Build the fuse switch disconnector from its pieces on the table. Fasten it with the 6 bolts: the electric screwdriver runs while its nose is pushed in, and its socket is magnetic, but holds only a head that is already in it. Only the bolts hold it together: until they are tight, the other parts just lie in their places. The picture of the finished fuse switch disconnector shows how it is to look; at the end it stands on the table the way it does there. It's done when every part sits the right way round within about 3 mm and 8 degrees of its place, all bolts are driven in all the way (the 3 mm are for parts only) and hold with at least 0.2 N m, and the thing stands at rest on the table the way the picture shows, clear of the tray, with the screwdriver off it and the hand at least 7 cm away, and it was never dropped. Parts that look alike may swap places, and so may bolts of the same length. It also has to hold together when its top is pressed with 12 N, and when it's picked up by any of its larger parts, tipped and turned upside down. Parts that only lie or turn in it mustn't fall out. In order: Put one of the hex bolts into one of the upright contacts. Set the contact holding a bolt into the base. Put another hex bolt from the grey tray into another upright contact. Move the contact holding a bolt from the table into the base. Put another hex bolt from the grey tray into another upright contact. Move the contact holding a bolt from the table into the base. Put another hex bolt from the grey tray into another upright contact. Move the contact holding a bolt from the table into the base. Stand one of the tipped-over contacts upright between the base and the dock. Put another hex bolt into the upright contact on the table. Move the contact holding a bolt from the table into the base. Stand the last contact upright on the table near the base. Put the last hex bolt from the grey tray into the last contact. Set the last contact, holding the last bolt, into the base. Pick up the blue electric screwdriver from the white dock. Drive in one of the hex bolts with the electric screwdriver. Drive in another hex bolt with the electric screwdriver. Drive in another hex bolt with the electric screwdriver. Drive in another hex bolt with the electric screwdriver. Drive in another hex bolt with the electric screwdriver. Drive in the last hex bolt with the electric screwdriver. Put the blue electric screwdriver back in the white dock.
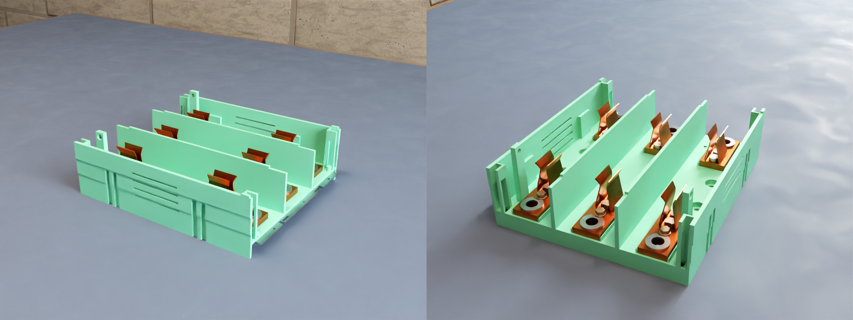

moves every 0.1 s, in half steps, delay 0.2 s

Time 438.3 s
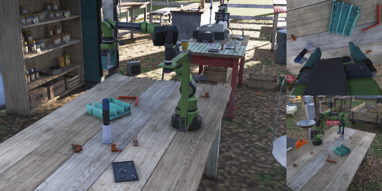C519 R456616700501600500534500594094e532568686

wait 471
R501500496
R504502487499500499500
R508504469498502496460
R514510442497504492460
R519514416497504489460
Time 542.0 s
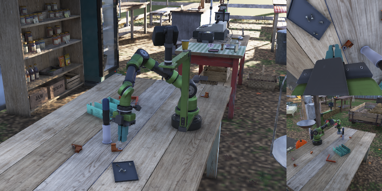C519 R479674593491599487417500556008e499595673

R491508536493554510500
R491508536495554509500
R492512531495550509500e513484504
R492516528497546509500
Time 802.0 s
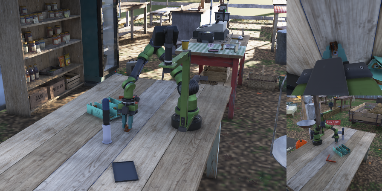C519 R482690661497600492406500535024e520590722

R498504496
hold
hold
R500500500500500500476
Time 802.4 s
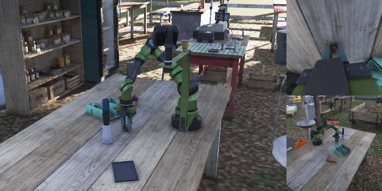C519 R481690659500600501406500535024e514589714

hold
hold
hold
hold
hold
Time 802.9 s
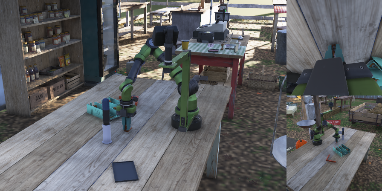C519 R481690659500600501406500535012e514589714

hold
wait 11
R500492500
R500482500
R500464503500496500500
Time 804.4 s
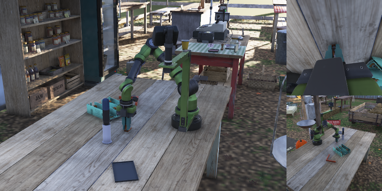C519 R481690659500600501406500535011e514589714

R499446507500492500500e529482514
R488436524500484500500
R476436546500476500500
R465444566501470499500
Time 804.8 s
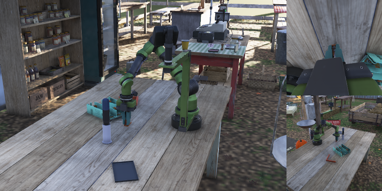C519 R481681660500600500405500531011e519586715

R458456579501464499500
R455466584500460500500
R454472586500460500500
R451478586501458501500e508516527
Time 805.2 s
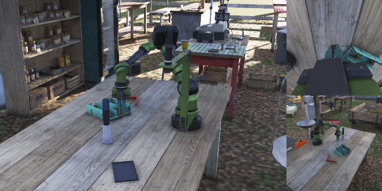C519 R473670675501600500400501507011e527584721

R448482586501458501500
R447486587503458500500
R448490586503456500500
R450492587501456501500
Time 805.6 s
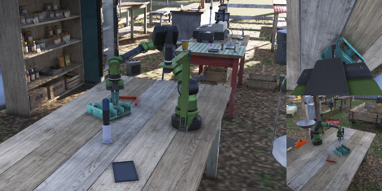C519 R462665694500600500403500477011e530587727

R451496589501458501500e485530519
R452500587501460501500
R452506585500464500500
R456512577501468501500
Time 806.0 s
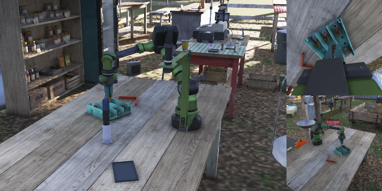C519 R452664713500600500415500448011e527592730

R465518569501474501500
R474524550501480501500
R486528529501488501500
R492524512501494501500
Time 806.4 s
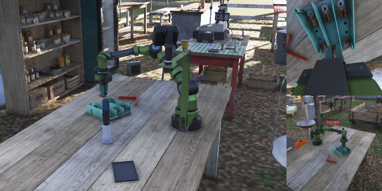C519 R444667729500600500428500431011e521599732

R497516503
R499508499
hold
R500500500
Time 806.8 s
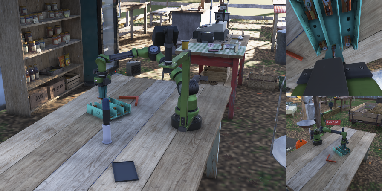C519 R442671731500600500431500428011e519602733

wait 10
R500506500
R500512497
R500526497
R499540499e495524511
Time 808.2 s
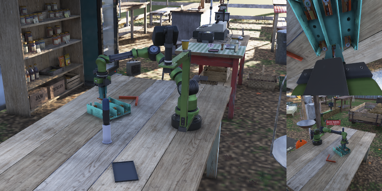C519 R442673731500600500431500428011e519602733

R499546499
R500540500
R500530500
R500518500
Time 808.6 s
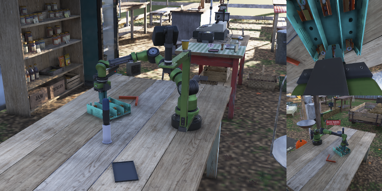C519 R442681730500600500431500428011e518607735

R500510500
R499508501
R499506501
R499504501
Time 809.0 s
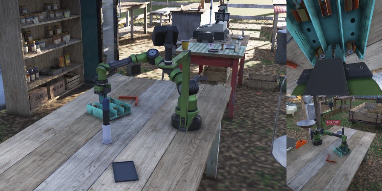C519 R442685731500600500431500428011e518609736

R500504500
R500506500
hold
hold
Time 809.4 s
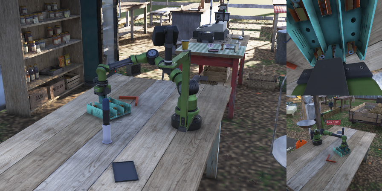C519 R442686731500600501431500428011e517609736

hold
hold
hold
hold
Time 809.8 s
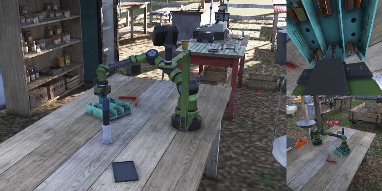C519 R442686731500600500431500428011e517610736

hold
hold
hold
hold
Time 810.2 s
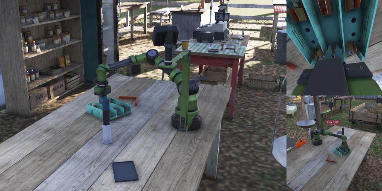C519 R442686731500600500431500428011e517609736

hold
hold
hold
hold
R499498501
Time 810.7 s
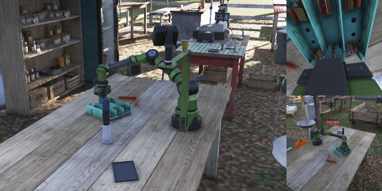C519 R442686731500600500431500428011e517609736

R499496501
R499498499
hold
hold
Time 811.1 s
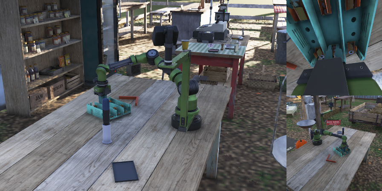C519 R442686731500600500431500428011e517609736

R500502500
hold
hold
hold
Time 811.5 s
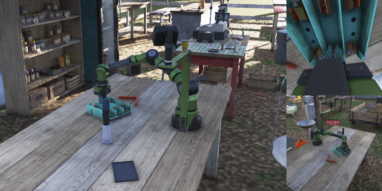C519 R442686731500600501431500428011e517609736

hold
hold
hold
hold
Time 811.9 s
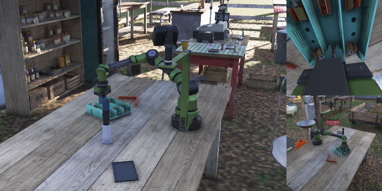C519 R442686731500600501431500428011e517610736

hold
hold
hold
hold
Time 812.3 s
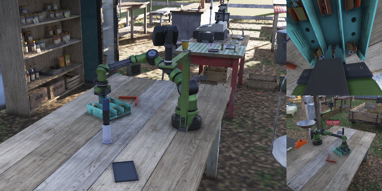C519 R442686731500600501431500428011e517610736

hold
hold
R500500500500498500514
R500500500500498500510
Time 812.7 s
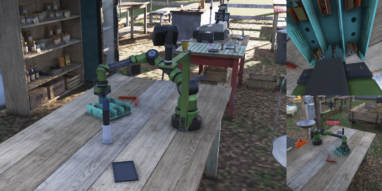C519 R442686731500600501431500428011e517610736

hold
hold
hold
hold
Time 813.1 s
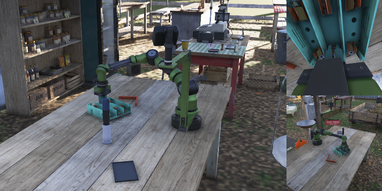C519 R442686731500600501432500427015e517610736

hold
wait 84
R500494500
R499482499
R499466499
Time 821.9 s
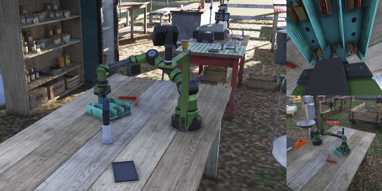C519 R442686731500600500432500427021e517610736

R500450497
R503436497499506499500e508474491
R503428497499514499532
R504418487499526499500
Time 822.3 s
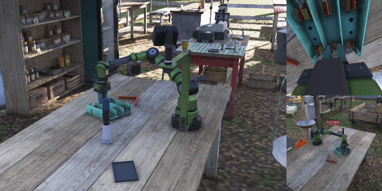C519 R442680730500600500432500427021e518606734

R505408472497536497500
R507406455496542496500
R510412440494546497500e506460470
R514422430494550497500
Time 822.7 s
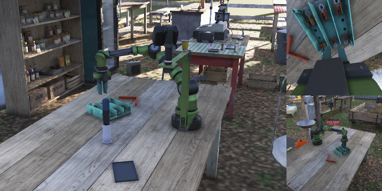C519 R442662727501600499419500441033e520598730

R518434423494552497500
R518442415493552499500
R518448412493554499500
R516454408493556499500e512474476
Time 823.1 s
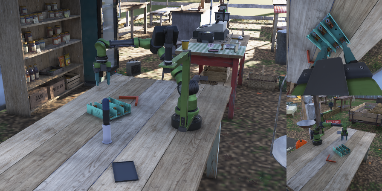C519 R445644713501600495404500474053e522589723

R516460405493556499500
R516464405492556500500
R516468402493556502500
R518474401493556502500
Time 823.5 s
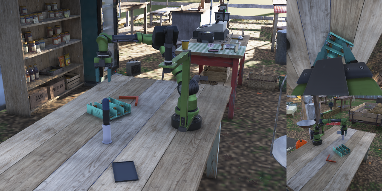C519 R448634693498600490401500514053e525582717

R519476402493556502500e515476467
R520478403494556503500
R520480401494556503500
R519486399494554506500
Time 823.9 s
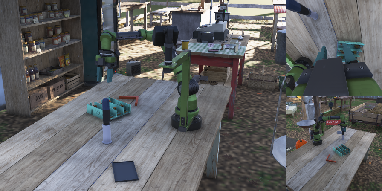C519 R452628672492599488416500553053e528576710

R520494398494552506500e505484455
R520504398496550504500
R516512399496548504500
R514522411496544504500
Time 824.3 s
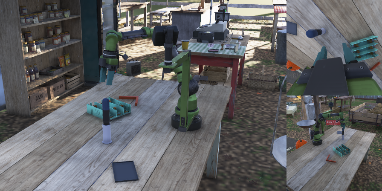C519 R456625650484598490443499582053e530571700

R513532429496536504500
R509538450497528503500
R505540469499520501500
R503534486499512501500
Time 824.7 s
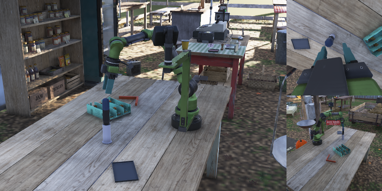C519 R459630631478597494472500596053e528571689

R501522496
R500510500
hold
hold
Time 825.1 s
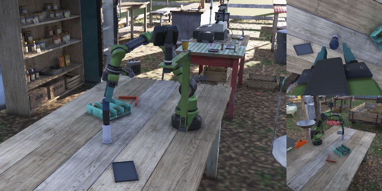C519 R460637627476597496482500598053e526571687

hold
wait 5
R497506500
R496518499
R493534499e479512505
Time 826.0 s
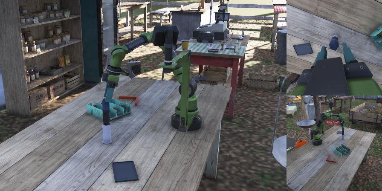C519 R460637627476597496482500598053e525571687

R489546497
R486552497
R486554497
R490548499
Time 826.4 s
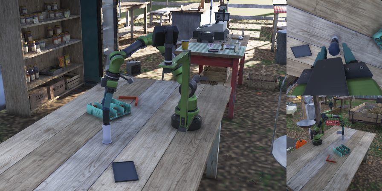C519 R458645626476597496482500598053e522574688

R493534499
R494520500
R497512500
hold
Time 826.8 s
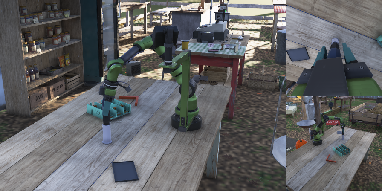C519 R456654626476597496482500598053e517577687

R500502500
R500500500500500500460
R500500500500500500460
R500500500500500500460
hold
R500500500500500500460
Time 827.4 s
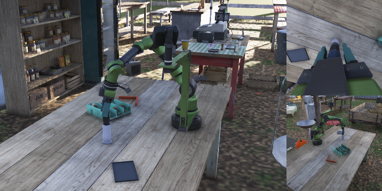C519 R455655626476597496482500598053e516577687

R501500501500500500490
R500500503500500500490
R499500501501500499490
hold
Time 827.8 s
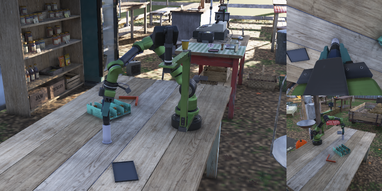C519 R455655626476597495482500598037e516577687

R501500501
hold
hold
hold
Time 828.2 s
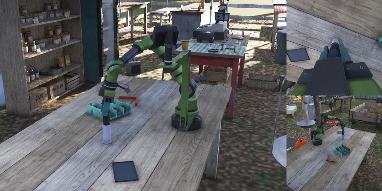C519 R455655626477597495482500598037e516578687

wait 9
R501496501
R500486500
R500470500
R499450499
R499438499e516488501
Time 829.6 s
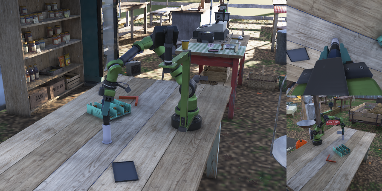C519 R455654626477597496482500598037e516577687

R499432499
R500434500
R501434499
R500436500
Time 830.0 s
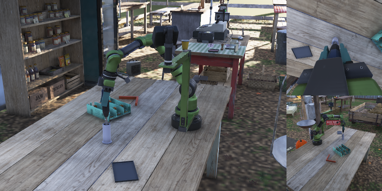C519 R455641626477597496482500598037e520575686

R499436504
R498440517500496500500
R497450544500490500500e522488524
R496462574499484501500
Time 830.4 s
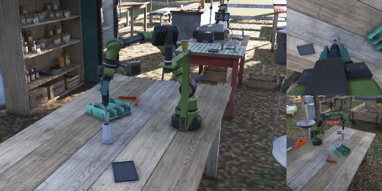C519 R455627627477597496481500598037e523573685

R495476592500480500500
R494486599501476501500
R492498601500476500500e531496549
R492504603501476499500
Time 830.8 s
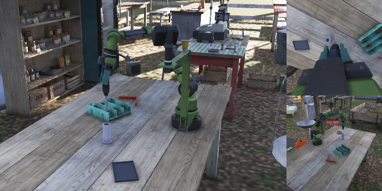C519 R454620643477597492469501595037e530570692

R492506603501474499500
R494510602501472499500
R494516602500474500500e511514552
R495520601500474500500
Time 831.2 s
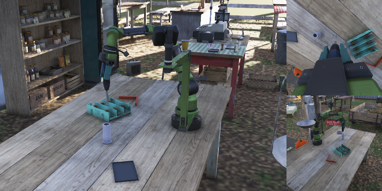C519 R453621665479597488451501587037e536569702

R494526599501476501500
R494532591501478501500
R496538576501480499500
R497540558501484499500
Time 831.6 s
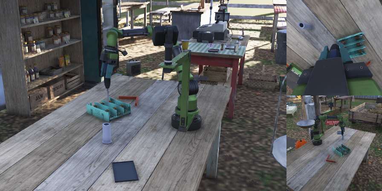C519 R452627687481597484436500577037e539573713

R498538537500490500500e495520531
R500532517500494500500
R500520506
R500508503500498500500
